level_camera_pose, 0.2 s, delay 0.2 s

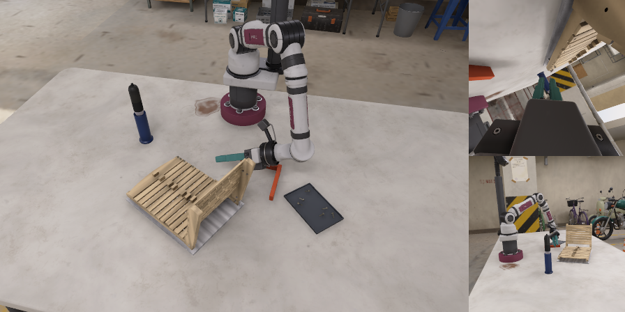R -42 691 687, -87 40 28, -47 -54 -70, 10. Camera 765, 0 70 71, 100 1 0
R490673422413540528453446430010

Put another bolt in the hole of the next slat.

R505676420433562540427436477010
